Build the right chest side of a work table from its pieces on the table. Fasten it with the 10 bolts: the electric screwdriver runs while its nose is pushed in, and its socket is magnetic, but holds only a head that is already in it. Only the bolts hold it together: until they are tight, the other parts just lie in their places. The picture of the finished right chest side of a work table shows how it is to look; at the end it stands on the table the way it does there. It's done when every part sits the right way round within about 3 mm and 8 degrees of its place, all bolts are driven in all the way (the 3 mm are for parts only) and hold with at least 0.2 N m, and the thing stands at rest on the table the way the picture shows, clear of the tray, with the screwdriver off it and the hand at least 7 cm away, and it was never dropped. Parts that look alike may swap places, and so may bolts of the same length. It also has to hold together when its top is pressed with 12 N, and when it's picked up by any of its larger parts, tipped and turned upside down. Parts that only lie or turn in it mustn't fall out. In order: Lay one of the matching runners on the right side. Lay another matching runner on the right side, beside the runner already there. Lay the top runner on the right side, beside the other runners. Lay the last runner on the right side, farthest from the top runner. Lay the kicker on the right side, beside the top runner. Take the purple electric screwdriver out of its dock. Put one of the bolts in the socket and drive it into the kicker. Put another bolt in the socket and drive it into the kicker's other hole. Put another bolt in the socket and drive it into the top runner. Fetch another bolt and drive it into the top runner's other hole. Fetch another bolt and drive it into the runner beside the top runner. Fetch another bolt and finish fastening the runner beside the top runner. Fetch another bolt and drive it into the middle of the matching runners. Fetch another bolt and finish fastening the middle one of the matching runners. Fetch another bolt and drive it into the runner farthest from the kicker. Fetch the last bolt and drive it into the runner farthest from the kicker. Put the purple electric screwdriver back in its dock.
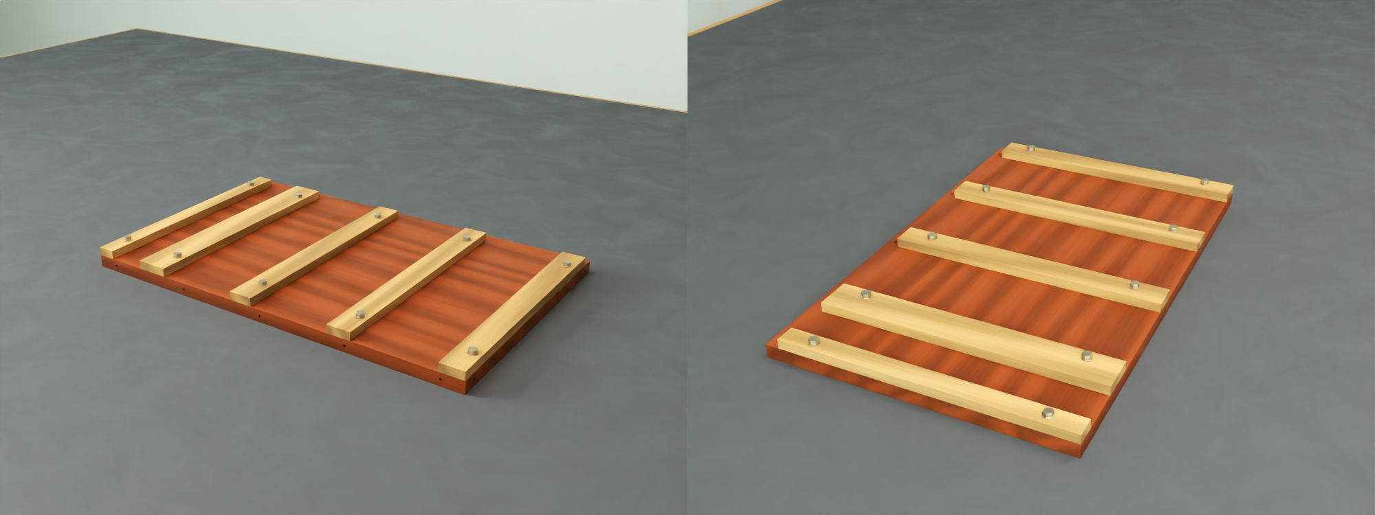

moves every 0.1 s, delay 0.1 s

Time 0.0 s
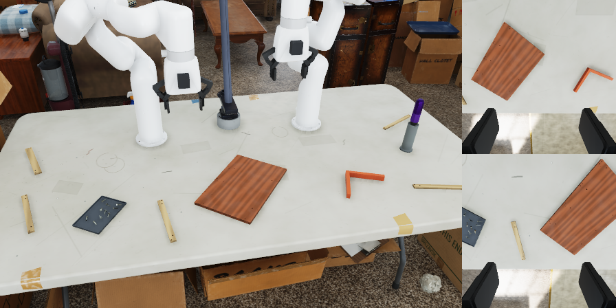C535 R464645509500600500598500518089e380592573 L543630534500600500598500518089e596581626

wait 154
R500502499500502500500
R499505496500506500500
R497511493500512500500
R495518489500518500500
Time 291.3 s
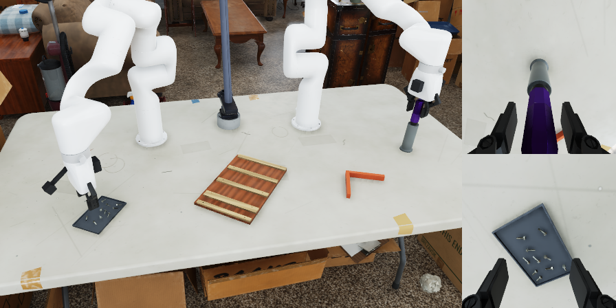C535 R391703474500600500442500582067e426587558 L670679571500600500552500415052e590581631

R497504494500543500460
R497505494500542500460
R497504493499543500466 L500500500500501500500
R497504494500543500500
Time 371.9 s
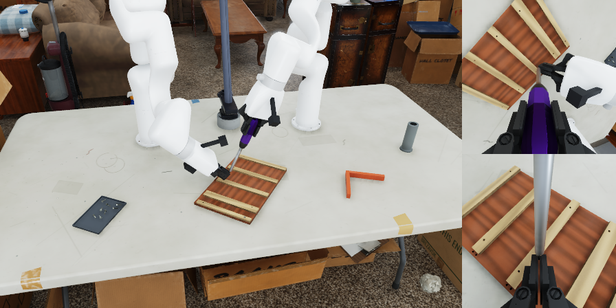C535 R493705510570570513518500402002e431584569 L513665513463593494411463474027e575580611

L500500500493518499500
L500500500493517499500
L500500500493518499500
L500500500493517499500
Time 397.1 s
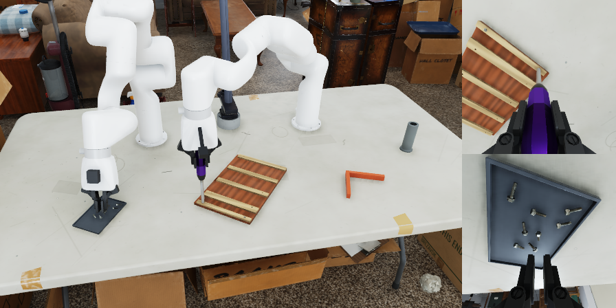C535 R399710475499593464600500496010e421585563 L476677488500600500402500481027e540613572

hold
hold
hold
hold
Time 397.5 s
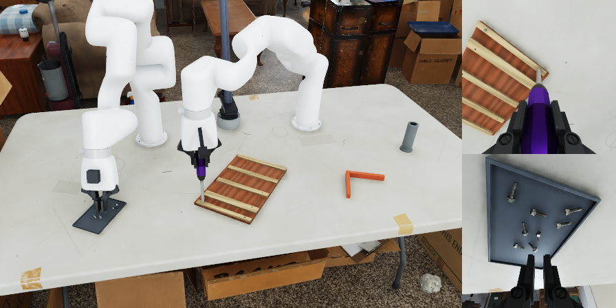C535 R399710475499593464600500496010e421585563 L476677488500600500402500481027e540614572

L500507501
hold
hold
L500507500
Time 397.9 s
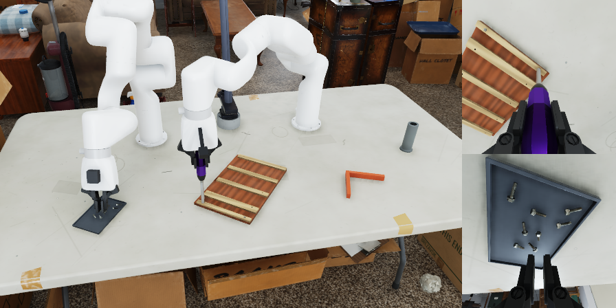C535 R399710475499593464600500496010e421585563 L476677488500600500402500481027e541613573

hold
hold
hold
hold
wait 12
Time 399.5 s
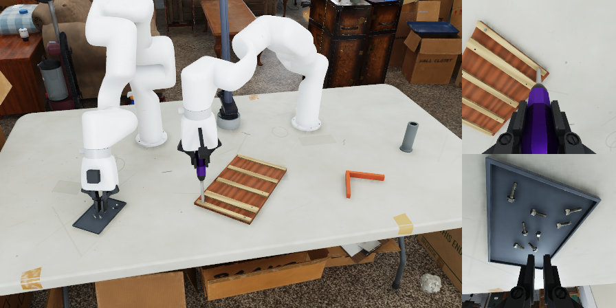C535 R399710475499593464600500496010e421585563 L476677488500600500402500481027e540613572

hold
hold
hold
hold
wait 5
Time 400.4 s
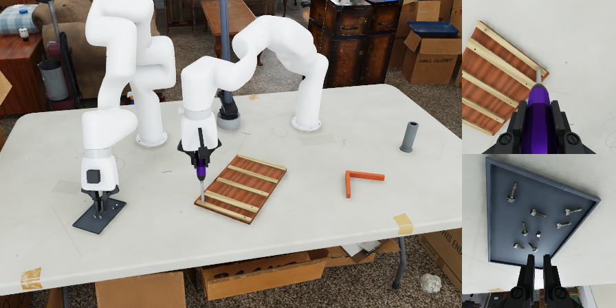C535 R399710475499593464600500496010e421585563 L476677488500600500402500481027e540613572

hold
hold
hold
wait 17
R500501501
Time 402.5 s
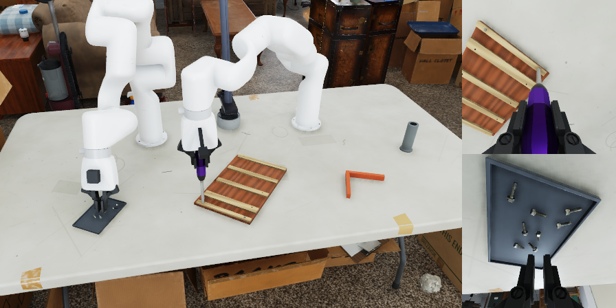C535 R399710475499593464600500496010e421585563 L476677488500600500402500481027e540613572

R500503502500499500500
R500505503500498500500
R500506503500498500500
R500506503500498500500
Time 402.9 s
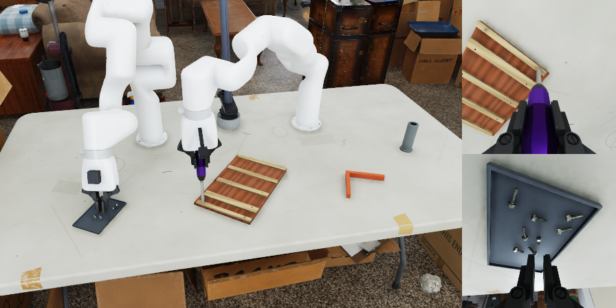C535 R399712476499593464600500498010e420585562 L476677488500600500402500482027e540613572

R500505503501498500500
R501504503
R500505502
R500505501
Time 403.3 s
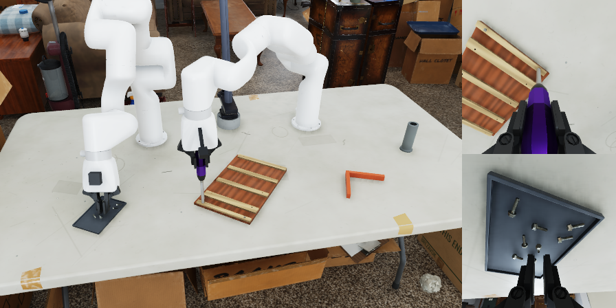C535 R399714477500594465600500500010e419586561 L476677488500600500402500482027e540613572

R500504500
R500503499
R500504500
R500502499
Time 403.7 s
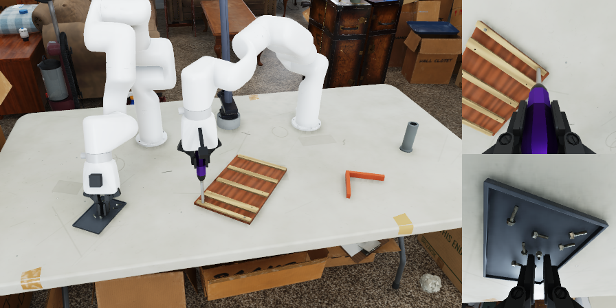C535 R399716477500594465600500500010e419586559 L476677488500600500402500482027e540613572

R499502500
R499502500500500501495
R499502500500500501495
R499502500500500500495
R499502500500500500490
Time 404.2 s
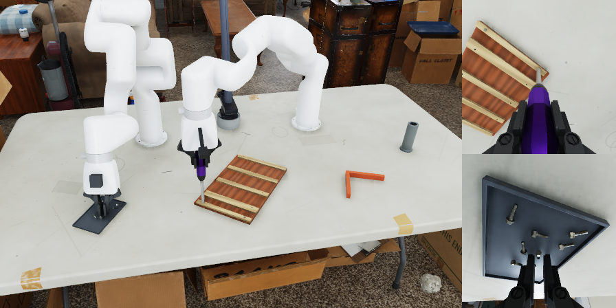C535 R399716477500594465600501500010e419587559 L476677488500600500402500482027e540613572

hold
hold
hold
hold
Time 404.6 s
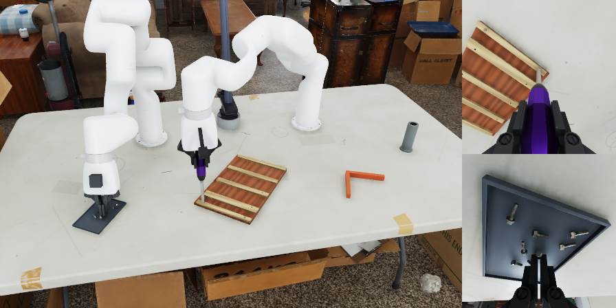C535 R399716477500594465600500500002e419587559 L476677488500600500402500482027e540613572

hold
hold
R500502501
hold
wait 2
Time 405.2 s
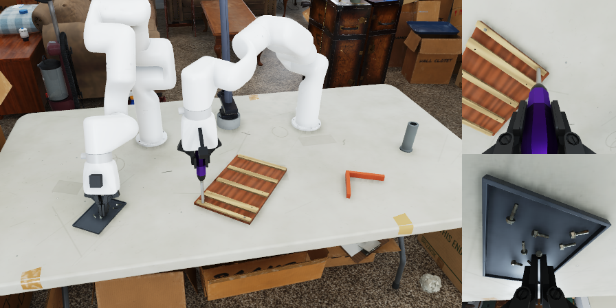C535 R399716477500593464600500500002e419587559 L476677488500600500402500482027e540613572

hold
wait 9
R500500501
R500493501500498500500 L501502500
R502485502501493501500 L502499501500500501500
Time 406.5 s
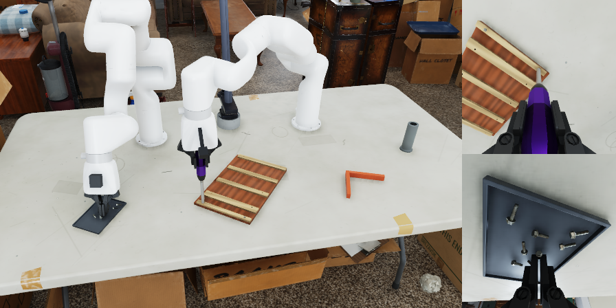C535 R399715478500594465600501501002e419586560 L476677488500600500402500482027e541613572

R509479503502483504500 L506500501500500504500e513485504
R518481508503471506500 L511501502499500507500
R524483508502463507500 L515503502499500510500
R526487509501459507500 L517504504498500512500
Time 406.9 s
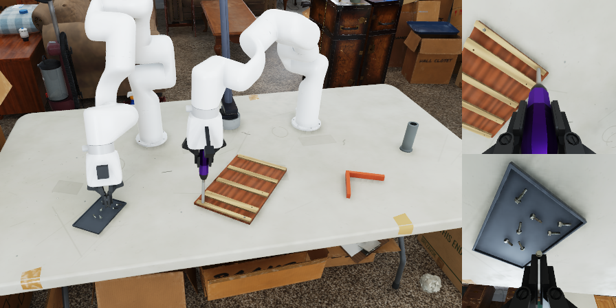C535 R404708479504595468595507532002e419583568 L479677488492600498402492482027e545607574

R529490510501456507500 L520505505498500514500
R528492510500456507500 L521506506498500515500
R529493510499457505500 L520507506499500514500
R529494511498458504500 L516505506499500511500
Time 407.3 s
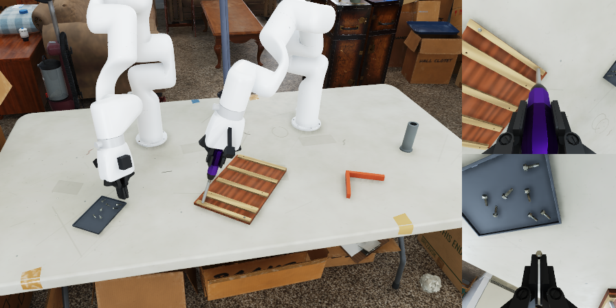C535 R417704483512596474555515582002e418581576 L488678490470595494406470482027e557595581

R529495511497456504500 L510496504500499505500
R528496510496457504500 L504485504502498500500
R529497510495457503500 L505471506503496499500
R530497510495457502500 L514466508503492500500
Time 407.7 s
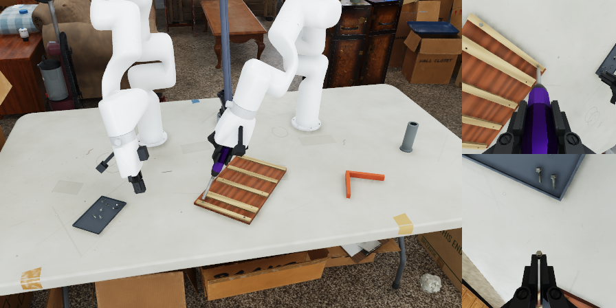C535 R429702488522596480493522597002e418580580 L491675492463593494409463480027e562591585

R529498511494458502500 L522470516503491501500
R530497511492457501500 L528476524504490501500
R528498511491457500500 L531478526504490501500
R528497511490457499500 L531481528504490501500
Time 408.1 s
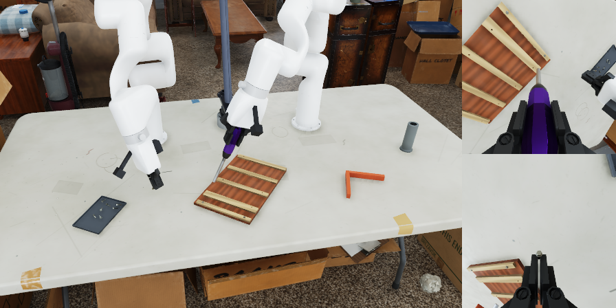C535 R442701493530595487436530571002e418580582 L501663500463593493414463465027e568585596

R528496510490458498500 L528485527504491501500
R529496510489458498500 L526486523504492501500
R528497510488459497500 L520490518503494500500
R528498510487459496500 L513496514502496500500
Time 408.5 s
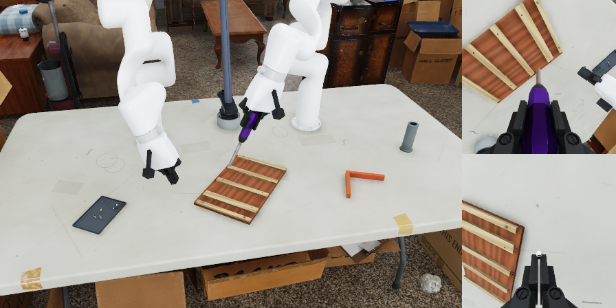C535 R456699498539592495408540505002e419580582 L514656511463593493420464452027e576580613

R527498510486459495500 L506501509501497500500
R527497511485460495500 L503504504501498500500
R529497511483460494500 L500504502
R529498510483460494500 L499503500
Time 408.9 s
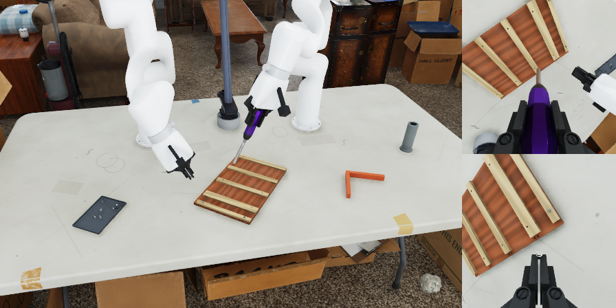C535 R468698502547588500427539444002e420580582 L516658514463593493422465449027e577580615

R528499509483461493500 L499502500
R528500509482462492500
R528502510481463491500
R529504510480463491500
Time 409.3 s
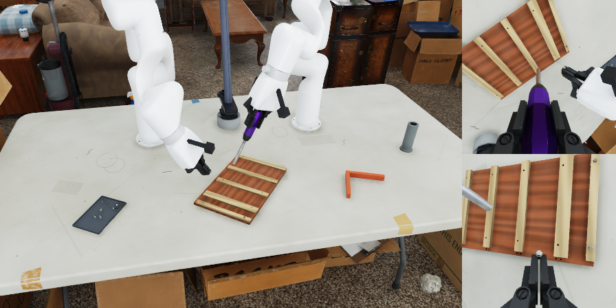C535 R481698506555583507476523406002e423581579 L516658514463593493421465449027e577580615

R526507509482468492500
R522509507485475493500
R516510504490484495500
R512510503495492497500
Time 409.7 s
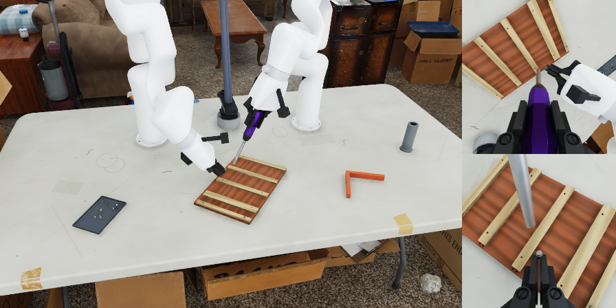C535 R490701509559580511513503401002e427582575 L516658514463593493421465449027e577580615

R508509502498497499500
R505505501
R502502501
hold
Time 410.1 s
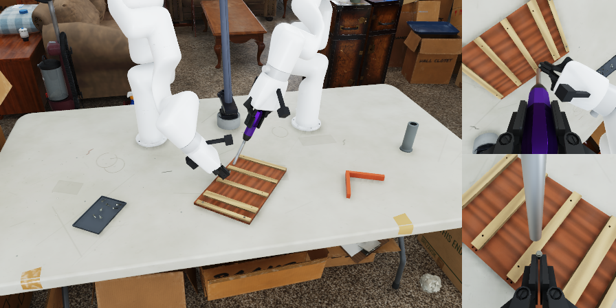C535 R493704510560579511518500402002e429583572 L516658514463593493422465449027e577580615

R500500500
hold
hold
R500500500
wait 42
L499501500
L498503499
L498505500
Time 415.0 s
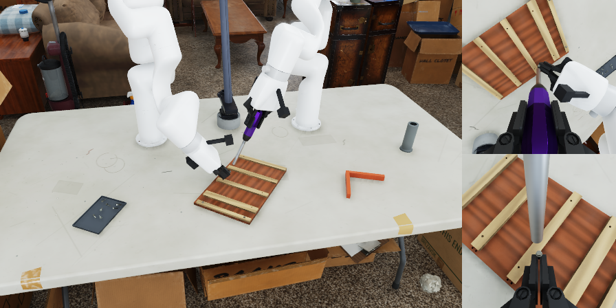C535 R493704510560579511518500402002e429583572 L515659514463593493422465449027e577580615

L498505500
L498504499
L497504499
L497504499
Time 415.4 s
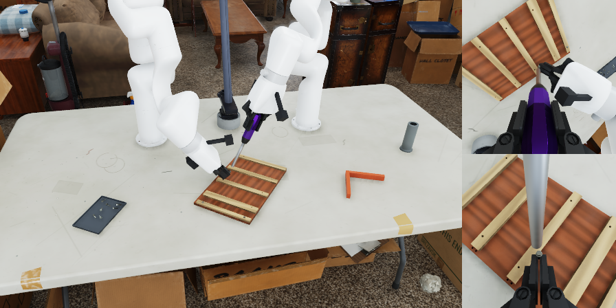C535 R493704510560579511518500402002e430583572 L514661513463593493422465449027e576580613

L498505499
L499505499
R500499500 L499503500
L499502500
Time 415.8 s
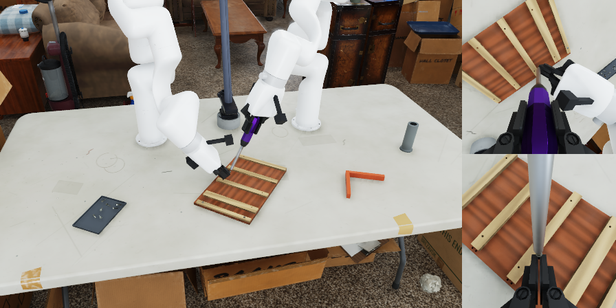C535 R493704510560579511518500402002e429583572 L513663513463593493422465449027e576580612

L499502500
L499502500
L499501500
L500501500
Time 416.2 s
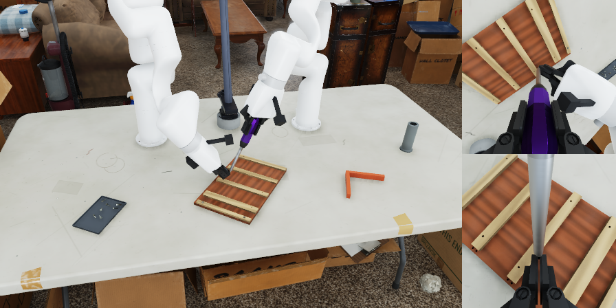C535 R493704510560579511518500402002e429583572 L513664513463593493422465449027e576580612

L500501500
L500501500
R500500500 L500501500
L500501500
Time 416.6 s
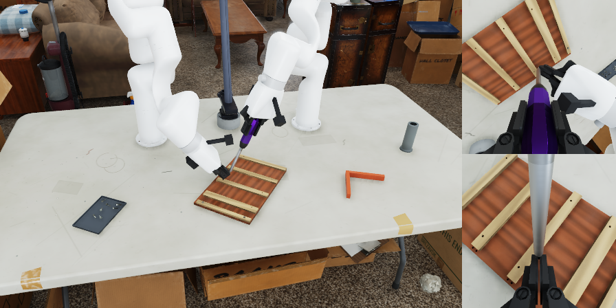C535 R493704510560579511518500402002e429583572 L513665513463593493422465449027e575580612

L499501499
R500499500 L500499500
hold
hold
